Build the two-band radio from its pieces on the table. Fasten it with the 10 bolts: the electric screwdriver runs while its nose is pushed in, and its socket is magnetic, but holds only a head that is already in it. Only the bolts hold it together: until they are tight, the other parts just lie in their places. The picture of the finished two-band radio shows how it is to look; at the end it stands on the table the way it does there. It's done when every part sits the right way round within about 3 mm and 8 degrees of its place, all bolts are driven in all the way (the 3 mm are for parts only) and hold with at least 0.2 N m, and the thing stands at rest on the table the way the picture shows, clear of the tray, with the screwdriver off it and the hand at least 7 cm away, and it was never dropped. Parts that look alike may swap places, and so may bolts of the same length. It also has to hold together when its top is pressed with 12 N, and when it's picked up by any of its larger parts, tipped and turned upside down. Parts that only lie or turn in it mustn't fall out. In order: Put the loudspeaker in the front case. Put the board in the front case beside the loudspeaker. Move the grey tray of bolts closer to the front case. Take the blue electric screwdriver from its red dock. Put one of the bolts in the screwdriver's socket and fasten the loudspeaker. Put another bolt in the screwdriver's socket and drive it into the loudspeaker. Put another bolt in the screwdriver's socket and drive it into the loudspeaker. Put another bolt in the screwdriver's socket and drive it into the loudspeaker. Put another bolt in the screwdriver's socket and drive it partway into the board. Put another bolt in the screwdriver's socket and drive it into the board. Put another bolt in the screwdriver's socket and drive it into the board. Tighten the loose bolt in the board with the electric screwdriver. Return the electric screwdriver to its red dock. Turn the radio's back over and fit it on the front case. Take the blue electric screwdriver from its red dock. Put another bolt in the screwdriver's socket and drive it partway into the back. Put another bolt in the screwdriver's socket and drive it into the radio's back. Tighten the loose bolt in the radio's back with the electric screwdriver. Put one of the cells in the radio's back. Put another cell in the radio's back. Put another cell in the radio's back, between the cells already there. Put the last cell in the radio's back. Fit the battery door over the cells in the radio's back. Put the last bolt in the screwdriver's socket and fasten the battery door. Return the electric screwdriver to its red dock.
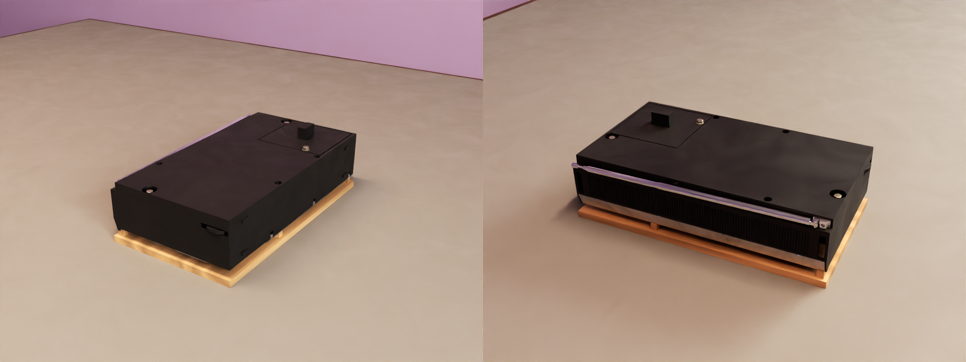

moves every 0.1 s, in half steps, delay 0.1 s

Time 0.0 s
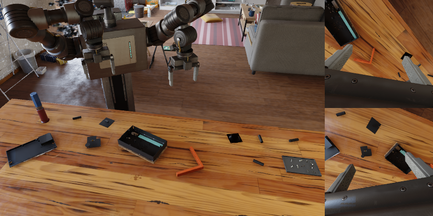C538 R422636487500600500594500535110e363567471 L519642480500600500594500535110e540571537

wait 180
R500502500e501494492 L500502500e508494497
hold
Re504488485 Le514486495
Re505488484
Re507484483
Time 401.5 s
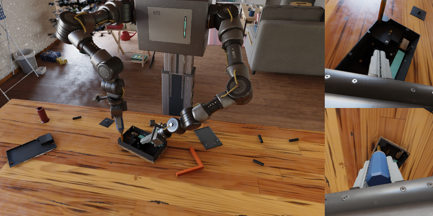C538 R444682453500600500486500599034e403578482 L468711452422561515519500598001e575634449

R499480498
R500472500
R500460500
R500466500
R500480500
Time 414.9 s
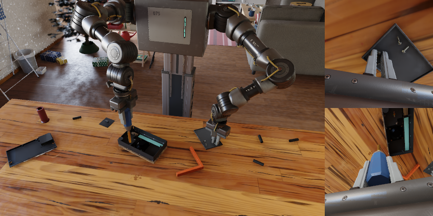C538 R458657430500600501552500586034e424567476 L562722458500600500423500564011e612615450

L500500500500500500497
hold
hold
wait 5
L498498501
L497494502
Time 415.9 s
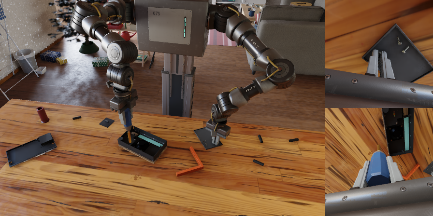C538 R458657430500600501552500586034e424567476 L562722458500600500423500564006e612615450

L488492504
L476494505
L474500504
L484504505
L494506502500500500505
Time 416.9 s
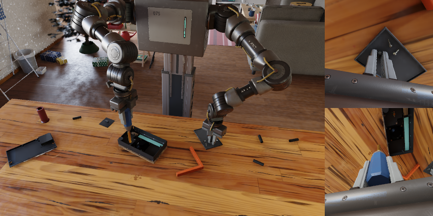C538 R458657430499600501552500586034e424567476 L558721459500600500423500564011e608616449

hold
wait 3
L504498505
L506498508
L509498509
L507498507
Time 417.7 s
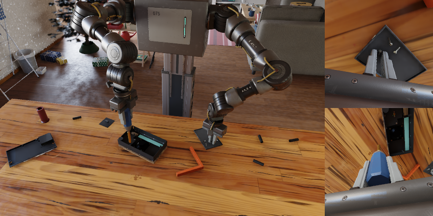C538 R458657430500600501552500586034e424567476 L558721460500600500423500564011e608616449

hold
L501500504
L500502503
L500504500
hold
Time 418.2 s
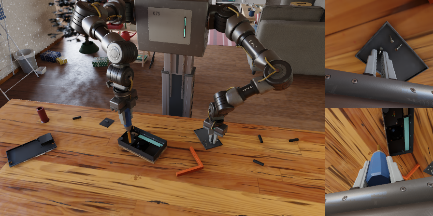C538 R458657430500600501552500586034e424567476 L559721460500600500423500564011e609616450

L500502500
L498502501500502500495
hold
hold
L500502500500500500497
hold
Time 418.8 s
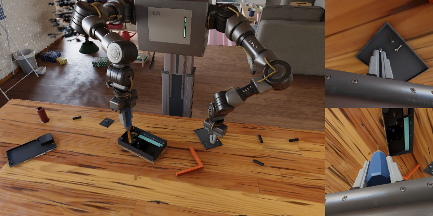C538 R458657430500600501552500586034e424567476 L559722460500600500424500565003e609617450

hold
hold
L500502500500500500497
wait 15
L500500500
R500496500 L498488501
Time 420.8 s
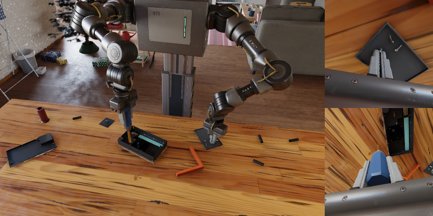C538 R458657430500600501552500586034e424567476 L559722460500600500424500565002e609617450

R500494500 L498472501
L489446498
L474428494
R500496503 L444426484497504510500
L415438475494510522500
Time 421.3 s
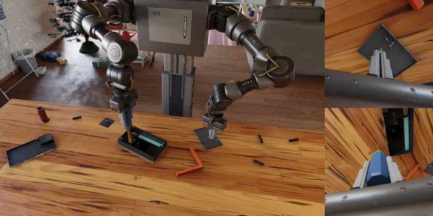C538 R458656430499600501552500586034e424566476 L554709459498600499424499565002e607609446

L396452469488518538500e512486503
L388458468483524552500
L385462465477528561500
L384462466474528563500
L380456464470526564500e539546536
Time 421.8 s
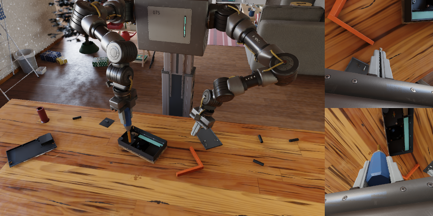C538 R458656430500600501552500586034e424566476 L526698451457590490443481580002e614611451

L380452464466522562500
L380450461463520561500
L385450460460518561500
L391452463459516562500
L396452466457514561500e457576519
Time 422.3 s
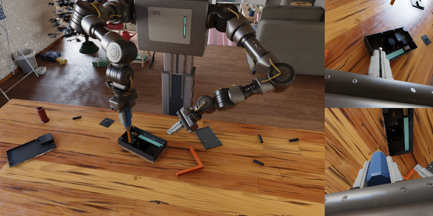C538 R458656430500600501552500586034e424566476 L499687443420556481467484593002e615623456

L398454465460508554500
L400464464466504545500
L414506471477502529500
L434550477488500514500
L451580484496500505500
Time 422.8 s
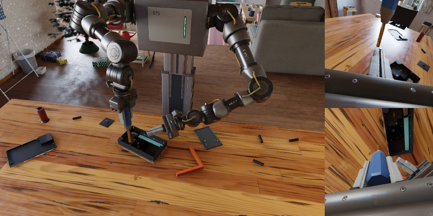C538 R458656430500600501552500586034e424566476 L474684434404517477476500597002e596642459

L456586487
L448562486
L434526484
L439500485
L457494492
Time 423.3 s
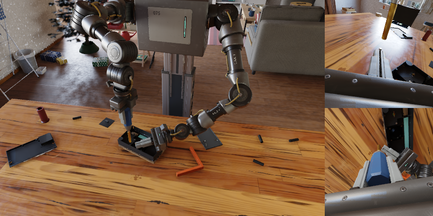C538 R458656430499600501552500586034e424566476 L462695430404516477477500597002e581650462

L480496497
L494496499
hold
hold
hold
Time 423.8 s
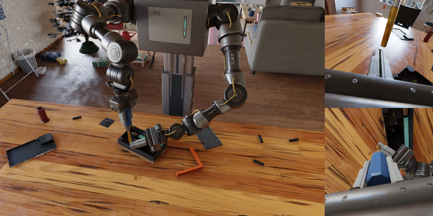C538 R458656430499600501552500586034e424566476 L458694430404516477476500597002e576650461

hold
hold
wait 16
R500498500
R500502497
R501508494
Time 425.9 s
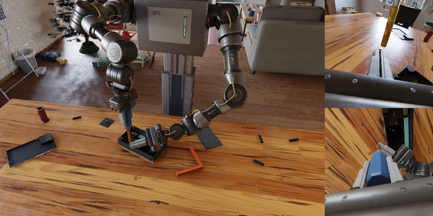C538 R458656430500600501552500586034e424566476 L458695430404516477476500597002e576650461

R502508496
R500506500
R498502501
R497500500499498498500
R499498498499490498500
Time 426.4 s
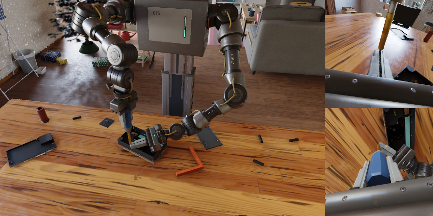C538 R458658429500600501552500586034e424568476 L458695430404517477476500597002e576650461

R500498500498482501500
R501498502498476501500
R502498503500474500500
R501500502500474500500
R500500503500476500500
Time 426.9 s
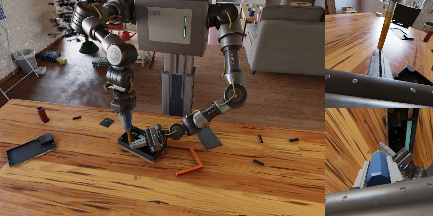C538 R458658429500600500538500593034e424567476 L458695430404517477476500597002e576650461

R498500501500476500500
R499500498500474500500
R500500500500474500500
R500500500498474501500
R501500502498476501500e506488501
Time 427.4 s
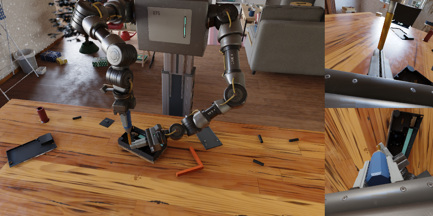C538 R458658429500600500515500599034e425565476 L458695430404517477476500597002e576650461

R500500503500476500500
R500500503500476500500
R498500501500476500500
R498500501500478500500
R498500501500480503500
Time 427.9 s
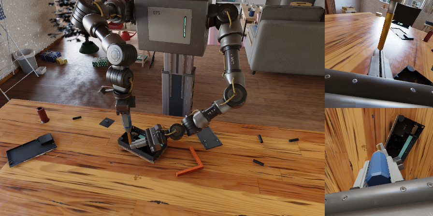C538 R458658429500600500496500600034e425564476 L458695430404517477476500597002e576649461

R501498502500488503500
R501498502
hold
hold
hold
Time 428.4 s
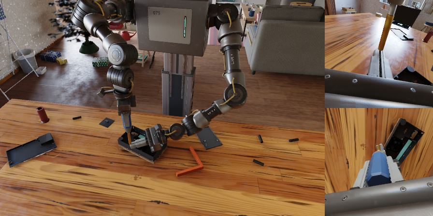C538 R458659430499600500487500599034e426563476 L458694430404516477476500597002e576649461

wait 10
L501502502500500500515
L501502502500500500508
hold
L500500500
L500498500
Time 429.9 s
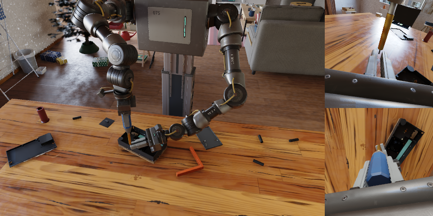C538 R458659429499600500487500599034e426563476 L458695430404516477476500597009e576650461

L507496503
L516496505
L535494511
L556492519
R500498510 L569496534500500493500
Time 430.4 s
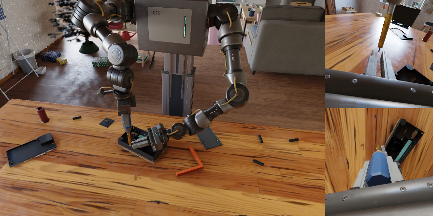C538 R458659430499600500487500599034e426563476 L461694431404516477476500597009e579649461

R496498522 L569502551503502483496
R487496547 L556512563506506468500e561458478
R477496574 L539518568510510453500
R473516582e434496521 L528522566511510447497
R476542572 L522520561509510451500
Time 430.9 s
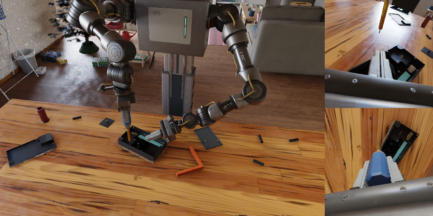C538 R456659438499600499487500599034e418562479 L476696443409536480479500598001e595642458

R484570546502500499500 L520516548507508463500
R496582518 L514510529507506475500
R501572502e505550489 L508504514504502485500
R502550499 L502502506
R500522500
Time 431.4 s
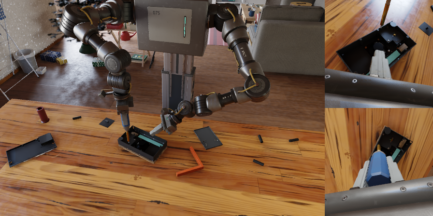C538 R452674448500600500487500599034e412571479 L480699453422561488484500599000e593633452

R500506503
hold
hold
hold
hold
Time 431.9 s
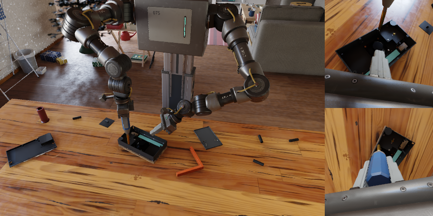C538 R452678448500600500487500599034e412574479 L480699453423562488484500599000e593633452

hold
hold
hold
hold
hold
hold
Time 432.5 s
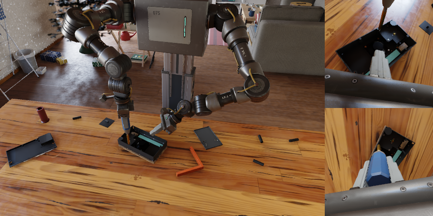C538 R452678448500600500487500599034e412574479 L480699453423562488484500599000e593633452

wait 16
R500498500
R499500498
R502502499
R504500502
R502500503
R498502504
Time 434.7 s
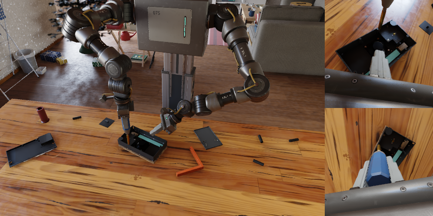C538 R453678447499600500487500599034e413574478 L480699453423562488484500599000e593633452

R496500501
R496500498
R500500497
R503498500
hold
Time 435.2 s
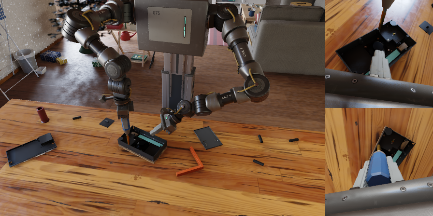C538 R452679447500600500487500599034e412574478 L480699453423562488484500599000e593633452

R498498504
R496498501
R496498498
R500498497
hold
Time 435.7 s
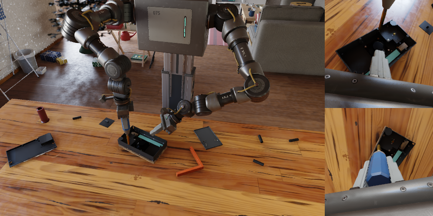C538 R452679448500600500487500599034e412575479 L480699453423562488484500599000e593633452

R503498500
R501498502
hold
R498498501
hold
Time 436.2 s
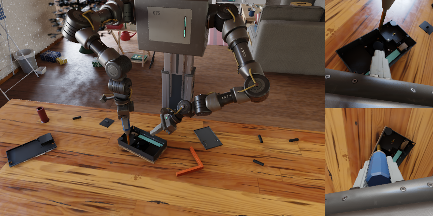C538 R452679448500600500487500599034e412575478 L480699453422562488484500599000e593633452

R500498500
hold
hold
hold
hold
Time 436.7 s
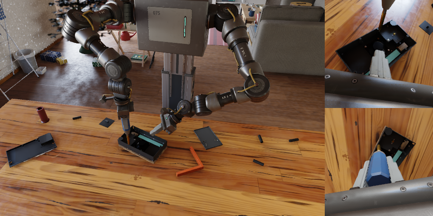C538 R452679448500600500487500599034e412575478 L480699453423562488484500599000e593633452

hold
R501500502
R501506502
R500514503
R500516503
R501514502
R500512500
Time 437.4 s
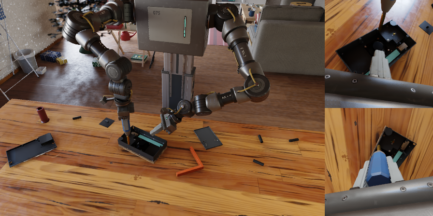C538 R452681448499600500487500599034e412576478 L480699453422562488484500599000e593633452

L500500500
hold
hold
hold
R498510501
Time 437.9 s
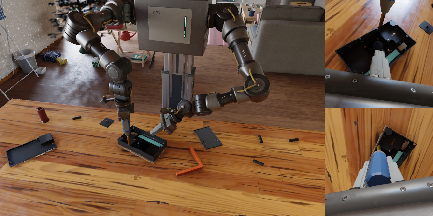C538 R452681448499600500487500599034e413577478 L480699454422562488484500599000e593633452

hold
hold
R500510500
hold
hold
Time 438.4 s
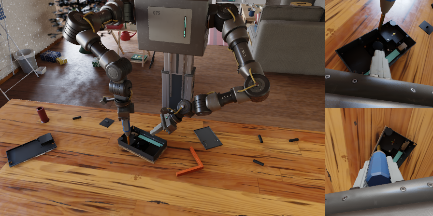C538 R452681448499600500487500599034e413577478 L480699454422562488484500599000e593633452

hold
R499510498
hold
R498510501
hold
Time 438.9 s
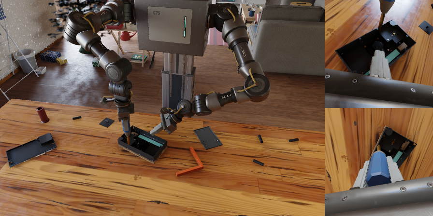C538 R452682448499600500487500599034e413577478 L480699454422562488484500599000e593633452

hold
hold
hold
R500510500
hold
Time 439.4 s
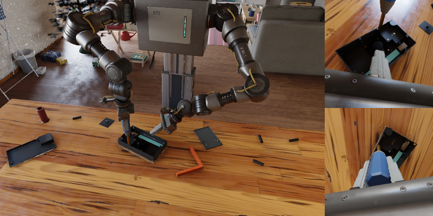C538 R452682448500600500487500599034e413577478 L480699453422562488484500599000e593633452

hold
hold
L499502498
L490506497
L480512497
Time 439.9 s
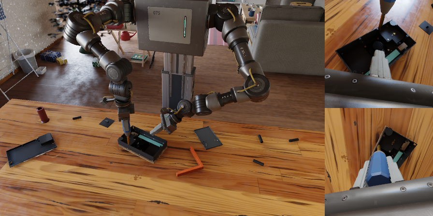C538 R452682448499600500487500599034e413577478 L480699453422562488484500599000e593633452

L466522495
L458530493
R500510500 L455534493
L461530494
L474524494
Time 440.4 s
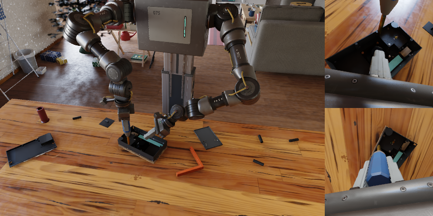C538 R452682448499600500487500599034e413577478 L471706452422562488484500599000e585637452

L486520495
L495516496
L497512500
L499510498
R498508501 L499512498
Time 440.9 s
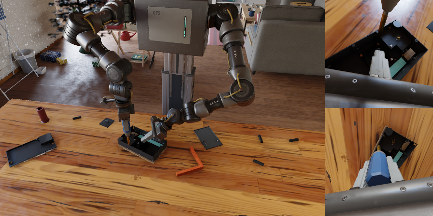C538 R452682448499600500487500599034e413578478 L468710451422562488484500599000e580640454

L500512500
L500508500
hold
R500510500 L502510499
hold
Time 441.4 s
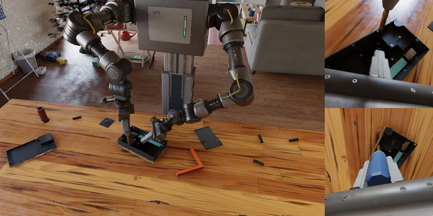C538 R452682448499600500487500599034e413578478 L468711451422561487484500599000e580641454

hold
hold
hold
hold
hold
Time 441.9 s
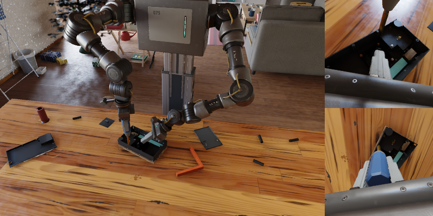C538 R452682448499600500487500599034e413578478 L468711451422561487484500599000e580641454

hold
R498506501
R500498500
R500490500
R500482500e501482502
R500472500
R500460500
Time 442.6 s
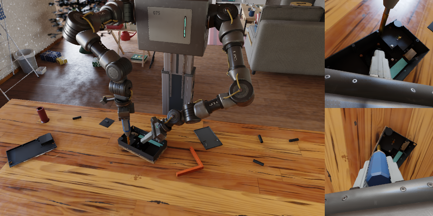C538 R452681448499600500487500599034e412576478 L468711451422561487484500599000e580641454

R500466500
R500482500
hold
hold
hold
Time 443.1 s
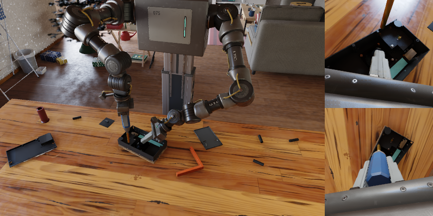C538 R452675448500600500487500599034e412572479 L468711451422561487484500599000e580641454

R500498500
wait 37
R500492500 L504504502
R501482502 L510496503
R509474513 L517480503
R526474536 L522458504
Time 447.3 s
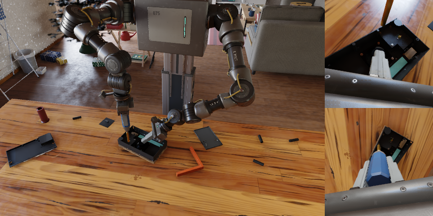C538 R452673448500600500487500599034e412571479 L469710451422562488484500599000e580641454

R532488548 L531448502
R527510544e509504496 L541452502
R517528530 L544468500
R508532514 L535480497
R502526503 L520492498
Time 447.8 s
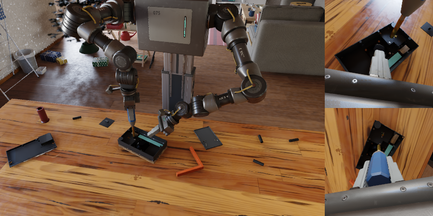C538 R458675457499600500487500599034e413570479 L478700452423562487484500599000e590634452

L507496500
hold
hold
hold
hold
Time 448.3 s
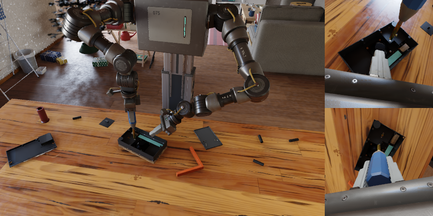C538 R458677457500600500487500599034e413573478 L480699451423562488484500599000e593633452

hold
hold
hold
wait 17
R500506503
R500514503
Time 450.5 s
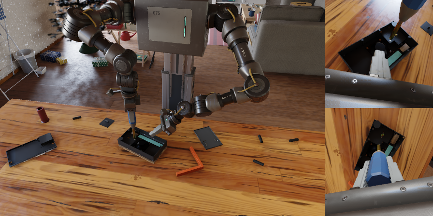C538 R458677457500600500487500599034e413573478 L480699451423562488484500599000e593633452

R500514503
R500508500
hold
R501500502
hold
